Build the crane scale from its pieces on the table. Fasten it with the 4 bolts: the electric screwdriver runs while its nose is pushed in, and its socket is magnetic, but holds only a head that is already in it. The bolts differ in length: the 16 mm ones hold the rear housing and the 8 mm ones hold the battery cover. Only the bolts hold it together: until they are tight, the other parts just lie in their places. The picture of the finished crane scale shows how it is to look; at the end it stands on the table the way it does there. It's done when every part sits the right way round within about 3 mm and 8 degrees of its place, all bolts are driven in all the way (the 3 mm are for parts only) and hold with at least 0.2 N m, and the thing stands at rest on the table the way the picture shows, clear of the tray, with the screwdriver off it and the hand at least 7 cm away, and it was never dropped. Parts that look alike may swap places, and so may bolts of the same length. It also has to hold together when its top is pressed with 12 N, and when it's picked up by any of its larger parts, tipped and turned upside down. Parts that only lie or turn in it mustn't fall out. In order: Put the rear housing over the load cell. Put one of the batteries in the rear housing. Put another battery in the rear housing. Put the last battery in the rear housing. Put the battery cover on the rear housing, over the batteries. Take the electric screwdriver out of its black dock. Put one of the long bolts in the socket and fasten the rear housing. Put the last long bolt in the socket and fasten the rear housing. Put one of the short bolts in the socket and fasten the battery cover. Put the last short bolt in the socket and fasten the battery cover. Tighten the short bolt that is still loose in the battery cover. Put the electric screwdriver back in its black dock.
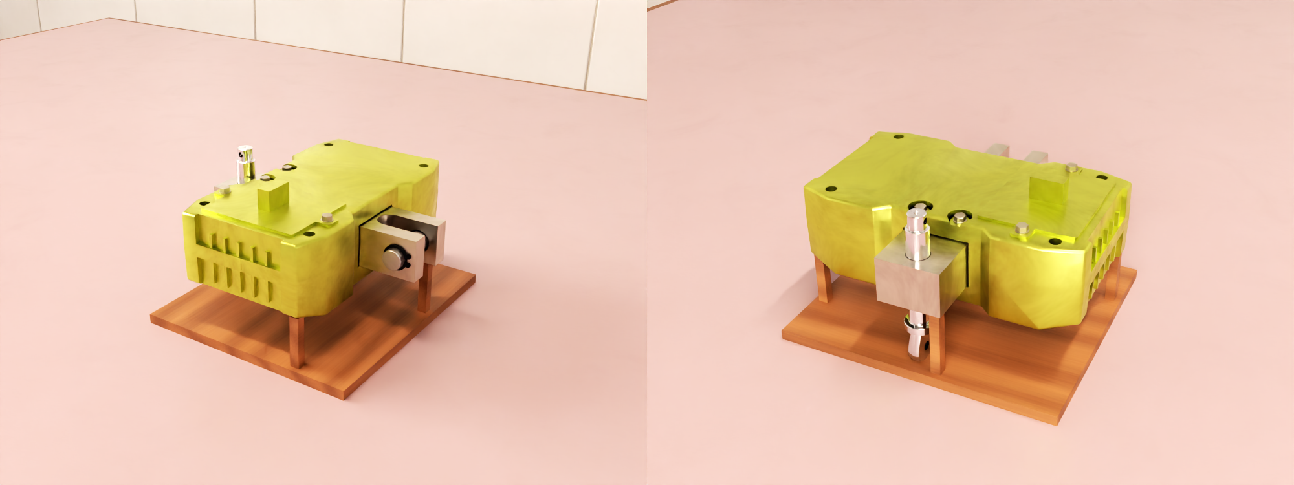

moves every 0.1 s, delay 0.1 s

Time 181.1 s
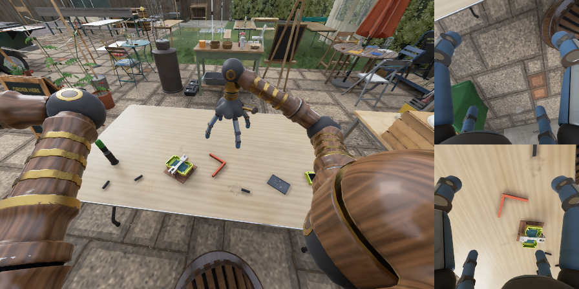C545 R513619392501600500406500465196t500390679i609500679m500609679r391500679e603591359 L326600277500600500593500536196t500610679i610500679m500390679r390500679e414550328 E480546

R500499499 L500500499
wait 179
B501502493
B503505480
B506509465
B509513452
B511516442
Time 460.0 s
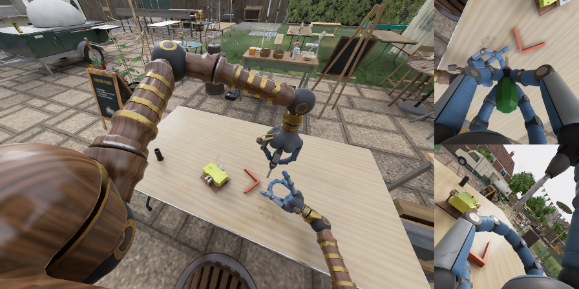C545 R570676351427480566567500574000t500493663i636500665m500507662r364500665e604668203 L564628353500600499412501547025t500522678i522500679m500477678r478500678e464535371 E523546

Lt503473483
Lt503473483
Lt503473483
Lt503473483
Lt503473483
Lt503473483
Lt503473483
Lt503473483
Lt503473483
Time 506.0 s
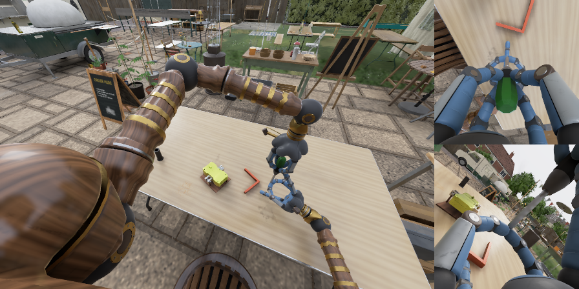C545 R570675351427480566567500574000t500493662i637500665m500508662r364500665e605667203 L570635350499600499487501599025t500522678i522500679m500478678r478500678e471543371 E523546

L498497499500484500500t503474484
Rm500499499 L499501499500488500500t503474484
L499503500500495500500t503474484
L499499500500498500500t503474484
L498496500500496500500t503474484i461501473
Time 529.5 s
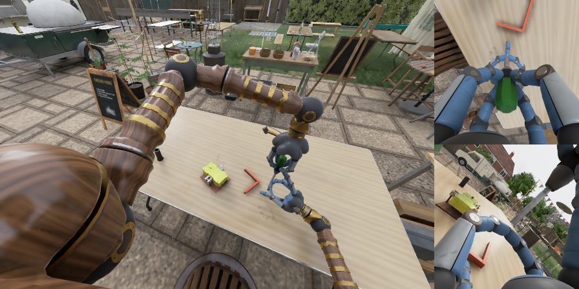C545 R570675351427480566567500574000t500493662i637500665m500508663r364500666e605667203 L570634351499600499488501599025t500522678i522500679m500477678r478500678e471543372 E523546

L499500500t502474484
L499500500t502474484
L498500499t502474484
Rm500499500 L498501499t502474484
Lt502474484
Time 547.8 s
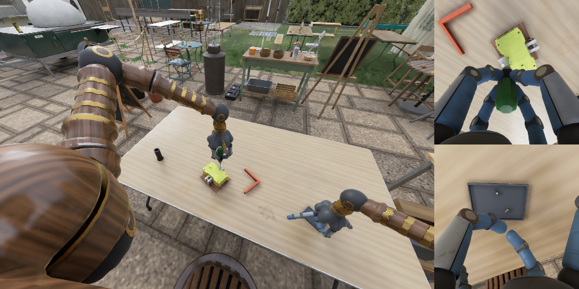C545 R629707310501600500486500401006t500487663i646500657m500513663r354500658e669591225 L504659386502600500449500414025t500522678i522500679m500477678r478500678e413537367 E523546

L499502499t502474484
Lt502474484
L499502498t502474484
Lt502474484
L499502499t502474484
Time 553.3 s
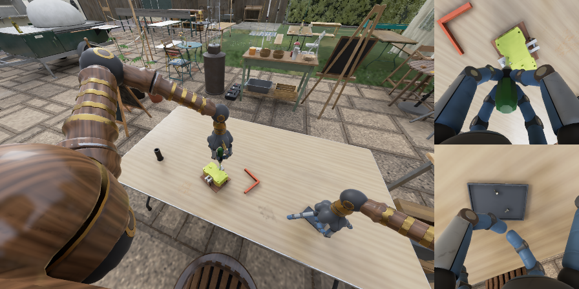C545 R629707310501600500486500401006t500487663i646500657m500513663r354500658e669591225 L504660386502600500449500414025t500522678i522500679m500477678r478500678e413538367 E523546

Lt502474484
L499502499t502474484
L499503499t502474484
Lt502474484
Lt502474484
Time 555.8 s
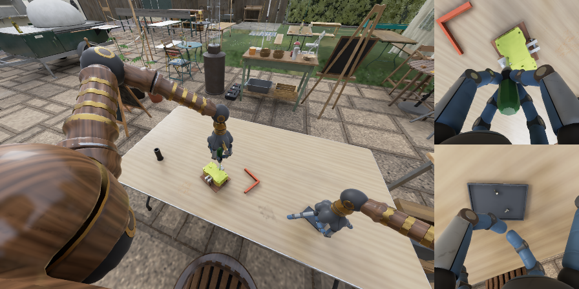C545 R629706310501600500486500401006t500487663i646500658m500513663r354500658e669591225 L504661386501600500450500413025t500522678i519496678m493477678r475504679e414538367 E523546

Lt501474484i463505473
Lt501474484m502537474
Lt502474484i461502472
Lt502474484i460501472m499537474r538499472
Lt502474484
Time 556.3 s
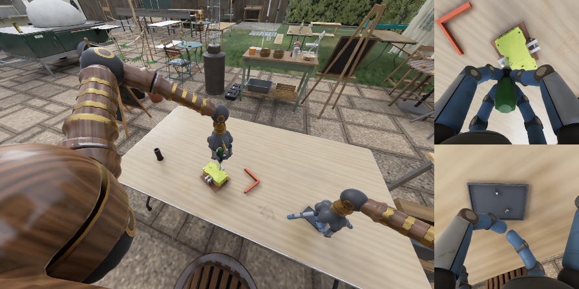C545 R629706310501600500486500401006t500487663i646500658m500513663r354500658e669591225 L504661386502600500450500414025t500522678i523501679m502477678r478499678e414538367 E523546

Lt502474484
Lt502474484r538500472
Lt502474484i460500472
Lt502474484m499537474
Lt502474484m499537474
Lt502474484
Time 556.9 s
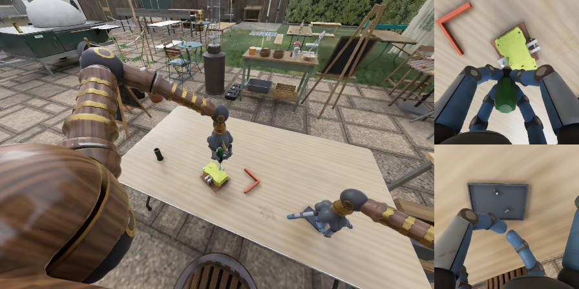C545 R629706310501600500486500401006t500487663i646500658m500513663r354500658e669591225 L504661386502600499449500414025t500522678i523501679m501477678r478499678e414538367 E523546

Lt502474484m499537474
Lt502474484
Lt502474484
Lt502474484
Lt502474484
Lt502474484m498537474
Lt502474484i460500472r539500472
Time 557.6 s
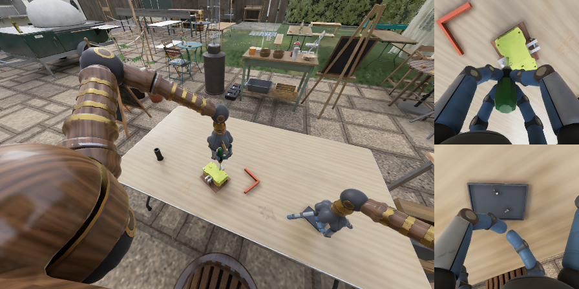C545 R629706310501600500486500401006t500487663i646500658m500513663r354500658e669591225 L504661386502600499449500414025t500522678i522501679m501477678r478499678e414538367 E523546

Lt502474484
Lt502474484
Lt502474484
Lt502474484
Lt502474484
Lt502474484
Lt502474484
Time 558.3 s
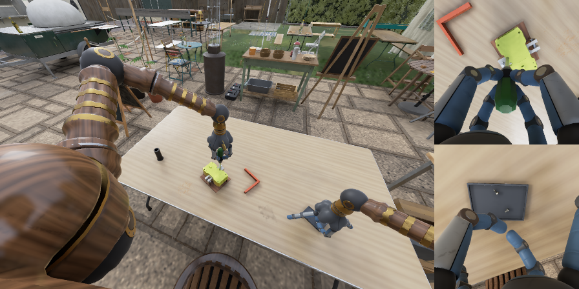C545 R629706310501600500486500401006t500487663i646500658m500513663r354500658e669591225 L504661386502600500449500414025t500522678i522500679m500477678r478500678e414538367 E523546

Lt502474484
Lt502474484
Lt502474483
Lt502474483
Lt502474484
Lt502474484
Lt502474484
Lt502474484
Lt502474484r538500473
Lt502474484
Lt502474484
Lt502474484
Lt502474484
Lt502474484
Lt502474484
Lt502474484
Lt502474484
Lt502474484
Lt502474484
Lt502474484
Lt502474484
Lt502474484
Lt502474484
Lt502474484
Lt502474484
Lt502474484
Lt502474484
Lt502474483
Lt502474483i460500471m498537474
Lt502474483
Lt502474484i460500472
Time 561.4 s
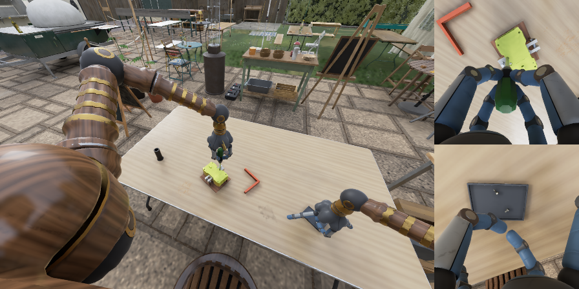C545 R629706310501600500486500401006t500487663i646500658m500513663r354500658e669591225 L504661386502600500449500414025t500522678i522500679m500477678r478500678e414538367 E523546

Lt502474484
Lt502474484
Lt502474484
Lt502474484
Lt502474484
Lt502474484i460501472
Lt502474484m499537474
Lt502474484
Lt502474484r538499473
Lt502474484
Lt502474484
Lt502474484
Lt502474484
Lt502474484
Lt502474484
Lt502474484m500537474
Lt502474484
Lt502474483
Lt502474483
Lt502474483
Lt502474483
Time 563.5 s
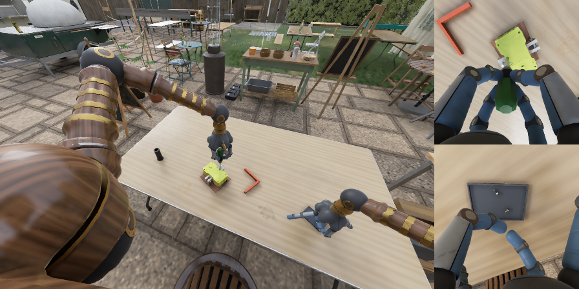C545 R629706310501600500486500401006t500487663i646500658m500513663r354500658e669591225 L504661386502600500449500414025t500522678i522500679m500477678r478500678e414538367 E523546

Lt502474484i461502472
Lt502474484
Lt502474483
Lt502474483r538499473
Lt502474483
Lt502474483
Lt502474483
Lt502474483
Lt502474483
Lt502474483
Lt502474483i460501472
Lt502474483
Lt502474483
Lt502474483
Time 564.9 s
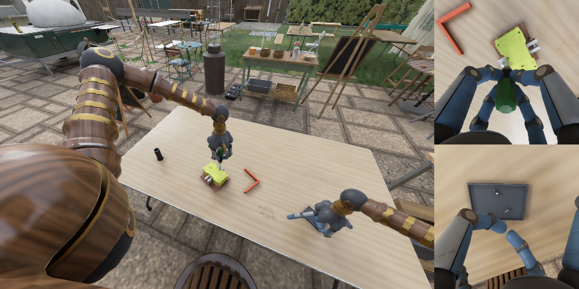C545 R629706310501600500486500401006t500487663i646500658m500513663r354500658e669591225 L504661386502600500449501414025t500522678i522500679m500477678r478500678e414538367 E523546

Lt502474483
Lt502474483
Lt502474484
Lt502474484
Lt502474484
Lt502474483m499538474
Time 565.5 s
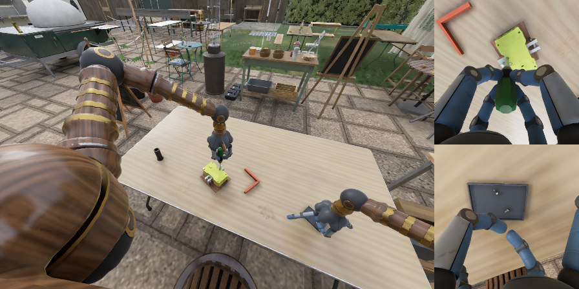C545 R629706310501600500486500401006t500487663i646500658m500513663r354500658e669591225 L504661386502600500449501414025t500522678i522500679m500477678r478500678e414538367 E523546

Lt502474483
Lt502474484
Lt502474484
Lt502474484
Lt502474484
Lt502474484
Lt502474484
Lt502474484
Lt502474484
Lt502474484
Lt502474484
Lt502474484
Lt502474484
Lt502474484
Lt502474484
Lt502474484
Lt502474484
Lt502474484
Lt502474484
Lt503474484
Lt503474484m498538474
Lt503474484
Lt503474483
Lt503474483
Lt503474484
Lt502474484
Lt502474483
Lt502474483
Lt502474483r538499474
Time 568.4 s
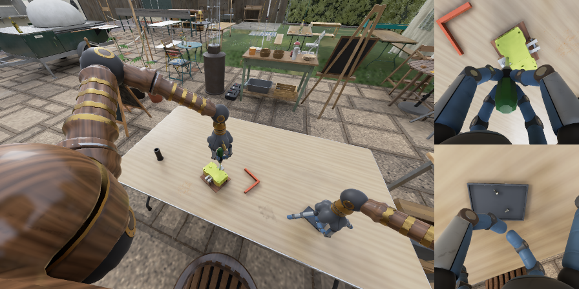C545 R629706310501600500486500401006t500487663i646500658m500513663r354500658e669591225 L504661386502600500449501414025t500522678i522500679m500477678r478500678e414538367 E523546

Lt502474483
Lt502474484
Lt502474484
Lt502474483
Lt502474483
Lt502474483
Lt502474483
Lt502474483
Lt502474483
Lt502474483
Lt502474483m499538473
Lt502474483
Lt502474484m499538474
Lt502474484
Lt502474484
Lt502474483
Lt502474483
Lt502474483
Lt502474484
Lt502474484
Lt502474483r538498473
Lt502474483
Lt502474484
Lt502474483
Lt502474483
Lt502474483
Lt502474483
Lt502474483
Lt502474483
Lt502474483m500538473
Lt502474483
Lt502474483i461502472
Lt502474483
Lt502474483
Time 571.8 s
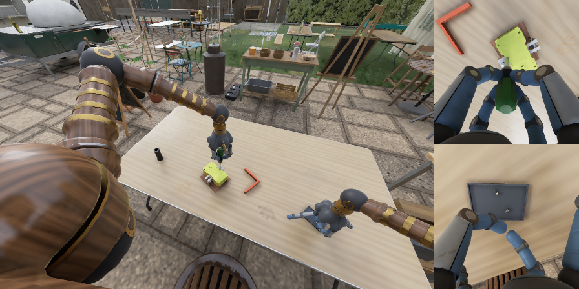C545 R629706310501600500486500401006t500487663i646500658m500513663r354500658e669591225 L504661386502600500449501414025t500522678i522500679m500477678r478500678e414538367 E523546

Lt502474483
Lt502474483
Lt502474483
Lt502474483
Lt502474483i461501472
Lt502474483
Lt502474483m499538473
Lt502474483
Lt502474483
Lt502474483r538499473
Lt502474483
Lt502474483
Lt502474483
Lt502474483
Lt502474483
Lt503474483m498538473
Lt503474483
Lt503474483
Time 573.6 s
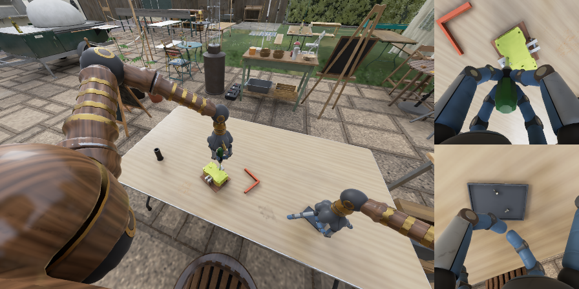C545 R629706310501600500486500401006t500487663i646500658m500513663r354500658e669591225 L504661386502600500449501414025t500522678i522500679m500477678r478500678e414538367 E523546

Lt503474483
Lt503474483
Lt503474483
Lt502474483
Lt502474483
Lt502474483
Lt502474483
Lt502474483
Lt502474483
Lt502474483
Lt502474483
Lt502474483
Lt502474483
Lt502474483
Lt502474483
Lt502474483
Lt502474483
Lt502474483
Lt502474483
Lt502474483
Lt502474483
Lt502474483
Lt502474483
Lt502474483
Lt502474483
Lt502474483m499538473
Lt502474483
Lt502474483
Lt502474483
Lt502474483
Lt502474483
Lt502474483
Lt502474483
Lt502474483
Lt502474483
Lt502474483
Lt502474483
Lt502474483
Lt502474483
Lt502474483
Lt502474483
Lt502474483
Lt502474483
Lt502474483
Lt502474483
Lt502474483
Lt502474483
Lt502474483
Lt502474483
Lt502474483
Lt502474483
Lt502474483
Lt502474483
Lt502474483
Lt502474483
Lt502474483
Lt502474483
Lt502474483
Lt502474483
Lt502474483
Lt502474483
Lt502474483
Lt502474483
Lt502474483
Lt502474483
Lt502474483
Lt502474483
Lt502474483
Lt502474483
Lt502474483
Lt502474483
Lt502474483
Lt502474483
Lt502474483
Lt502474483
Lt502474483
Lt502474483
Lt502474483
Lt502474483
Lt502474483
Lt502474483i461501473
Lt502474483
Lt502474483
Lt502474483
Lt502474483
Lt502474483
Lt502474483
Lt502474483
Lt502474483
Lt502474483
Lt502474483
Lt502474483
Lt502474483
Lt502474483
Lt502474483
Lt502474483
Lt502474483
Lt502474483
Lt502474483
Lt502474483
Lt502474483
Lt502474483
Lt502474483
Lt502474484
Lt502474484
Lt502474483
Lt502474483
Lt502474483
Lt502474483
Lt502474483
Lt502474484
Lt502474484
Lt502474483
Lt502474483
Lt502474483
R500502501500499500500 L499501499t502474483
R503508503500495500500 L499498499t502474484
R505513505500492500500 L499495499t502474484
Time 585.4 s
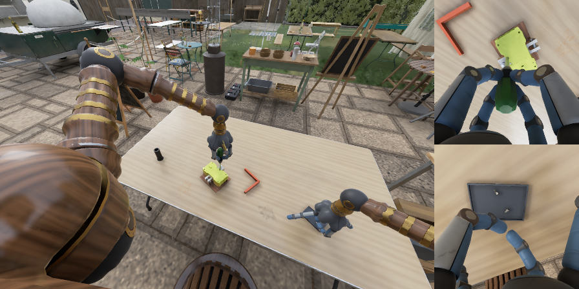C545 R629707311501600500486500401006t500487663i646500658m500513663r354500658e669591225 L504661386502600500449500414025t500522678i522500679m500477678r478500678e414538367 E523546

R506514506500491500500 L499493498t502474483i461501472
R505513504501493500500 L499490499500501500500t502474483i460501471r538499473
R502511500501496499500 L499489499t502474483
R500508498 L501490498500505500500t502474483i460501472
R500505499 L505489498500514500500t502474483e507498502
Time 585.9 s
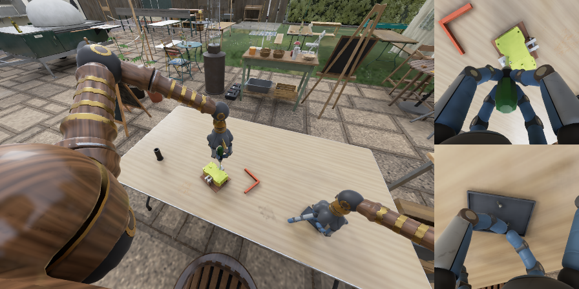C545 R632714313501600500499500400006t500487663i646500658m500513663r354500658e668593228 L503657386501600499449500414025t500522678i522500679m500477678r478500678e413536366 E523546

R500503500500500500500 L511487497500525500500t502474483
L517483496501536500500t502474483e513499504
R499501500 L520480495501543501500t502474483
L522477495500546501500t502474483e516501505
L523477494500547500500t502474483e517502505
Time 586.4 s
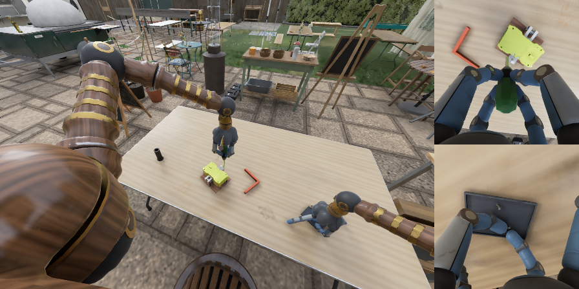C545 R632717313501600500500500400006t500487663i646500658m500513663r354500658e668595229 L511650384501600500412500452025t500522678i522500679m500477678r478500678e417535367 E523546

R498499499 L523477494500548500500t502474483
L522477494500548500500t502474483e518503505
L523477495500548500500t502474483
R500499500 L524476496500547500500t502474483e520502505
L523476496500547500500t502474483
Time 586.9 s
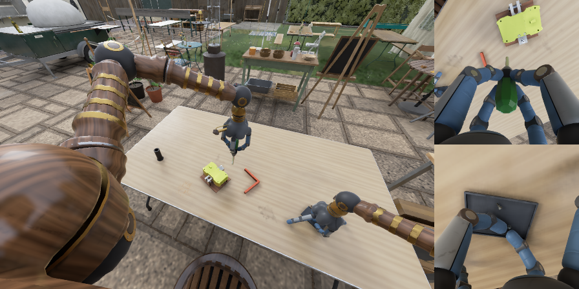C545 R632717313501600500500500400006t500487663i646500658m500513663r354500658e668595229 L523638382500600499409500540025t500522678i522500679m500477678r478500678e425535369 E523546

L522477495500547500500t502474483e520503504
L520479495499545500500t502474483
L517480496499540500500t502474483e518503503
L513485497500530500500t502474483
L508491497500520500500t502474483
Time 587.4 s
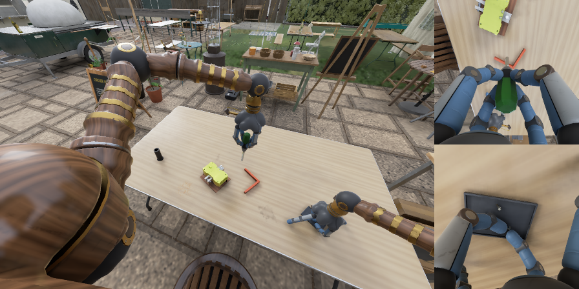C545 R632717313501600500499500400006t500487663i646500658m500513663r354500658e668595229 L535626380498600498470501595025t500522678i522500679m500477678r478500678e434536371 E523546

L503495498t502474483
L499498499500502499500t502474483
Lt502474483m500538473
Lt502474483
Lt502474483
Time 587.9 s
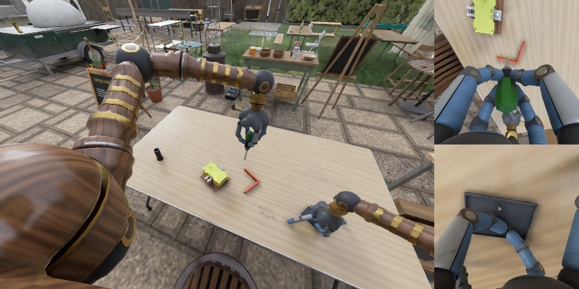C545 R632717313501600500500500400006t500487663i646500658m500513663r354500658e668595229 L538624380499600499488501599025t500522678i522500679m500477678r478500678e436537371 E523546

Lt502474483
Lt502474483i461501472
Rt500505500m500495500 Lt502474483
Lt502474483
Rt500505500m500494500 Lt502474483i460501472
Rt500501499m500497498 Lt502474483m499538473
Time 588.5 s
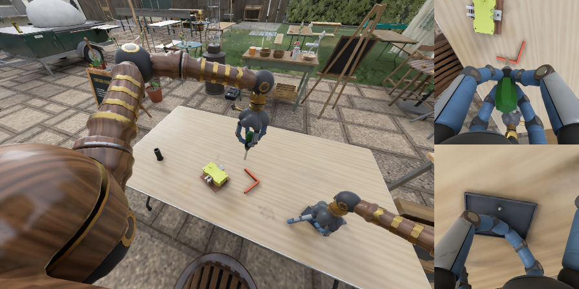C545 R632717313501600500499500400000t500491663i646500658m500509664r354500658e668595229 L538624380499600499488501599025t500522678i522500679m500477678r478500678e436537371 E523546

Rt500503497i495500504m500495496r504500504 Lt502474483
Rt500504497i493500506m500495496r507500506 Lt502474483i461501472
Ri492500506r508500506 Lt502474483
Ri492500506r508500506 Lt502474483i460501472
Ri492500506r508500506 Lt502474483
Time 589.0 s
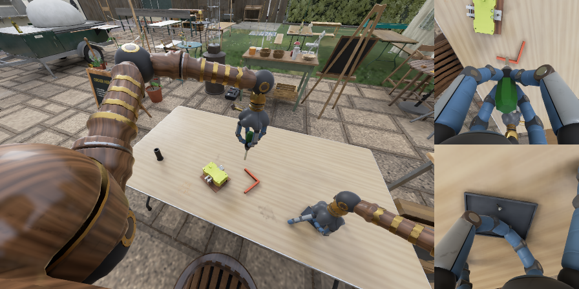C545 R632717313501600500499500400000t500492663i638500664m500508663r362500664e668595229 L538624380499600499488501599025t500522678i522500679m500477678r478500678e436537371 E523546

Ri492500505r508500505 Lt502474483
Ri492500505r508500505 Lt502474483
Rt500503498i492500505 Lt502474483
R501500499500503500500i495500503m500496497r506500504 Lt502474483
R503500499500507500500t500502498i497500502r504500502 Lt502474483
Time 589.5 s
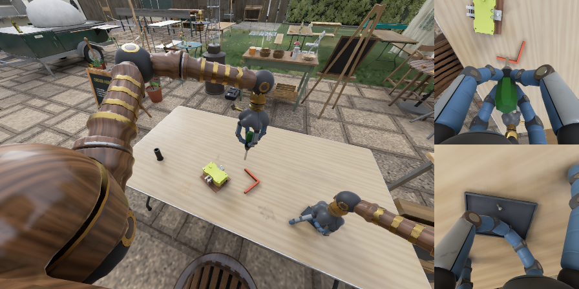C545 R632716313501600500499500400000t500493663i630500670m500508663r369500669e668595229 L538624380499600499488501599025t500522678i522500679m500477678r478500678e436537371 E523546

R504500499500516500500i500501500r501500501 Lt502474483
R505500499500525500500i502502499m500497498r499499499 Lt502474483
R505501498500530500500t500502499i503502498r497499498 Lt502474483
R505501498500531500500i504501498r497499498 Lt502474483
R504500497500528500500i503501498r497499498 Lt502474483
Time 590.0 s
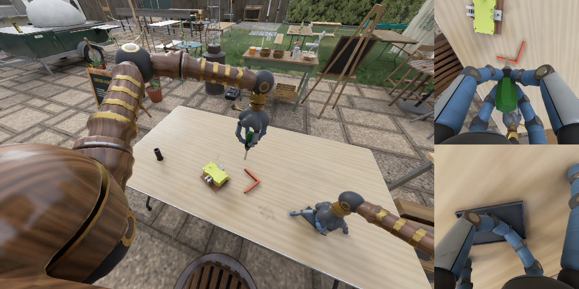C545 R635717313501600500461500408000t500492663i631499669m500508663r369501668e667599225 L538624380499600499488501599025t500522678i522500679m500477678r478500678e436537371 E523546

R505499496500523499500i502501498r497500498 Lt502474483
R505499495500515499500i502501499 Lt502474483
R505499494500509500500r498500499 Lt502474483
R505499494500513500500i501500499 Lt502474483
R504499495500521500500i501500499r499500499 Lt502474483
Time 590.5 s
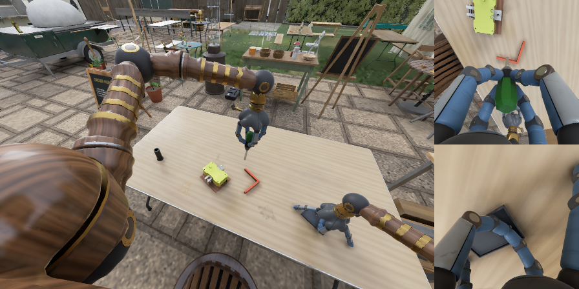C545 R638717311501600500433500426000t500492663i636500666m500508663r365500666e665604219 L538624380499600499488501599025t500522678i522500679m500477678r478500678e436537371 E523546

R503499496500518500500i502500498 Lt502474483
R502499496500509499500i501500499e499502498 Lt502474483
R501499497 Lt502474483
Lt502474483
R501499498500500500500 Lt502474483
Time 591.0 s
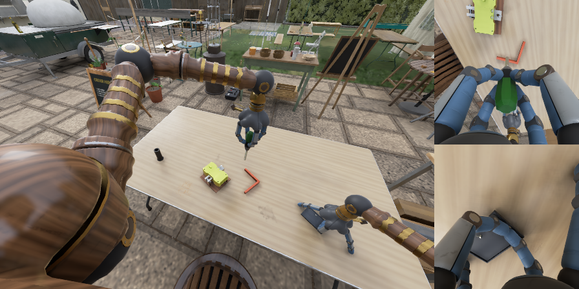C545 R640717310501600500419501442000t500493663i636500665m499508663r364500665e664607215 L538624380499600499488501599025t500522678i522500679m500477678r478500678e436537371 E523546

Lt502474483
Lt502474483
Lt502474483
Lt502474483
R500500498t500501499m501499499 Lt502474483
Rt500501500m500499500 Lt502474483
R499500499t500499500m500501500 Lt502474483
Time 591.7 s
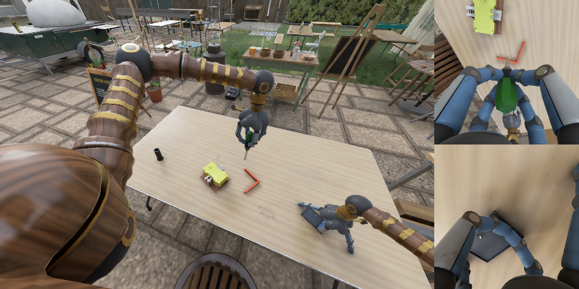C545 R640717310501600500418501442000t500493663i636500665m499508663r364500665e664607215 L538624380499600499488501599025t500522678i522500679m500477678r478500678e436537371 E523546

Rt500498500m500502500 Lt502474483
R498500499t500497500m500503500 Lt502474483
Rt500496500m500504500 Lt502474483
R499500500t500495500m500504500 Lt502474483
Lt502474483
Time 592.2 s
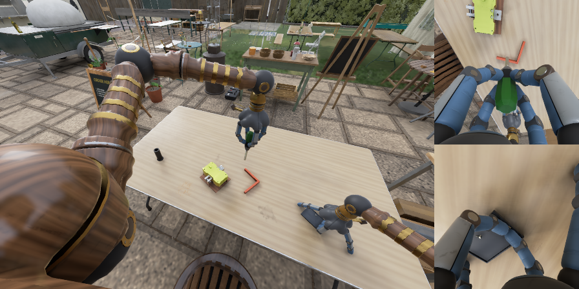C545 R639717310501600500418501442000t500490663i636500665m499510663r364500665e664607216 L538624380499600499488501599025t500522678i522500679m500477678r478500678e436537371 E523546

Ri504500497r496500497 Lt502474483
Rt500501500i510500492m501499500r490500492 Lt502474483
R499499499t500505500m501495500 Lt502474483
Lt502474483
R499496499t500505500m500495500 Lt502474483
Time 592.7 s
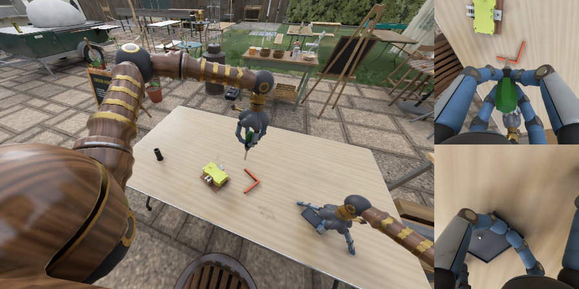C545 R639717310501600500419501442003t500488663i644500659m500511663r356500659e664607216 L538624380499600499488501599025t500522678i522500679m500477678r478500678e436537371 E523546

R499499500t500500499m500499499 Lt502474483
Rt500501498i496500504m500497497r504500504 Lt502474483
Ri492500506m500497496r507500506 Lt502474483i461501472
R499499499t500502499m500497498r508500506 Lt502474483
Ri492500506r508500506 Lt502474483
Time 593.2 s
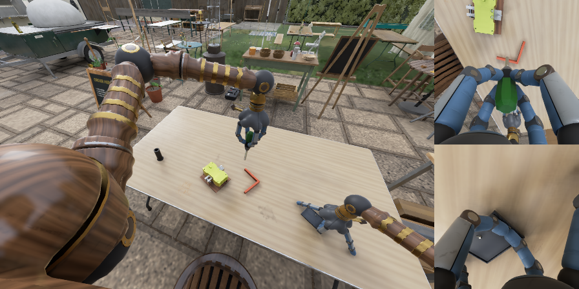C545 R639717310501600500419501442000t500492661i643500661m500507661r357500660e664607216 L538624380499600499488501599025t500522678i522500679m500477678r478500678e436537371 E523546

Ri492500506r508500506 Lt502474483i460501472
Ri492500505m500498499r508500505 Lt502474483
Ri492500505r508500505 Lt502474483
Rt500502499i492500505r508500505 Lt502474483i461501472
Lt502474483
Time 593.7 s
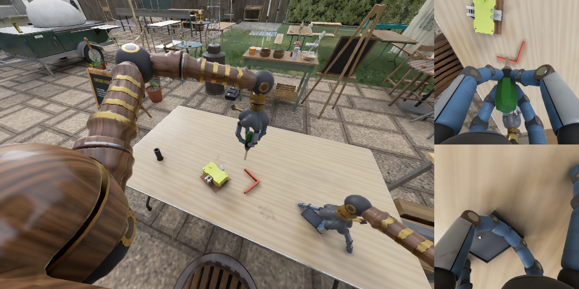C545 R639717310501600500419501442000t500492662i632500668m500507662r368500668e664607216 L538624380499600499488501599025t500522678i522500679m500477678r478500678e436537371 E523546

Rt500501499r507500504 Lt502474483
R500500498i495500503m500499499r506500504 Lt502474483i460501472
Ri497500502m500499500r503500502 Lt502474483
Rt500501500i499500501r501500501 Lt502474483
R500500499i501500500m501500500r499500500 Lt502474483i461501472
R499499500i501500499r499500499 Lt502474483
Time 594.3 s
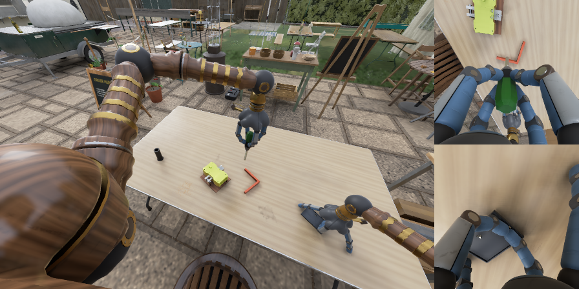C545 R639717310501600500419501442000t500492662i631500669m500507662r369500669e664607215 L538624380499600499488501599025t500522678i522500679m500477678r478500678e436537371 E523546

R498497501i502500499r498500499 Lt502474483
R497493502i503500498r497500498 Lt502474483i460501472
R497489502m500499500r497500498 Lt502474483
R497486502i501500499 Lt502474483
R496486502i501500499r498500499 Lt502474483i461501472
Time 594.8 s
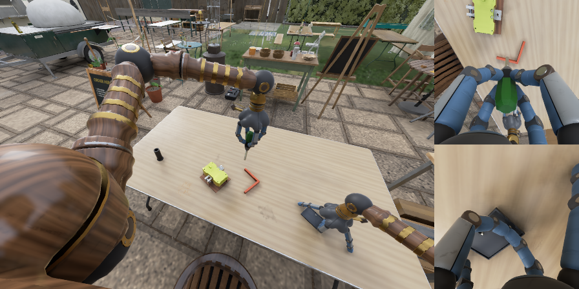C545 R639714311501600500418501442000t500492662i634500667m501508662r366500667e664606216 L538624380499600499488501599025t500522678i522500679m500477678r478500678e436537371 E523546

R497491501t500501499 Lt502474483
Ri502500499r499500499 Lt502474483
Rr496500497 Lt502474483i460501472
Lt502474483
Ri502500498 Lt502474483
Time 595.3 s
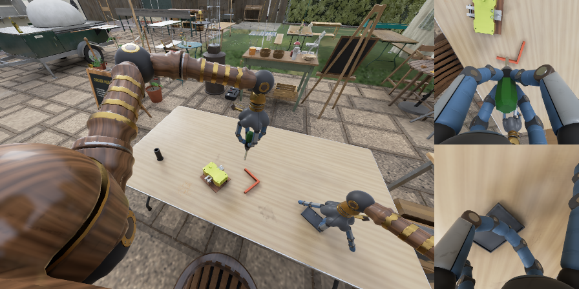C545 R638711311501600500419501442000t500492662i637500665m501507662r365500667e665604216 L538624380499600499488501599025t500522678i522500679m500477678r478500678e436537371 E523546

Ri503500498 Lt502474483i461501472
Ri502500498 Lt502474483
Ri499500500 Lt502474483
Ri499500501 Lt502474483i460501472
Ri499500501 Lt502474483
Ri499500501 Lt502474483
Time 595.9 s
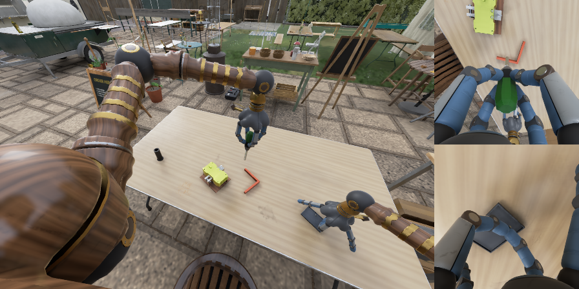C545 R638711311501600500419501442000t500492662i638500664m501507662r360500663e665604216 L538624380499600499488501599025t500522678i522500679m500477678r478500678e436537371 E523546

Ri500500499 Lt502474483i461501472
Ri500500499 Lt502474483
Ri500499500 Lt502474483
Ri500500501 Lt502474483i460501472
Lt502474483
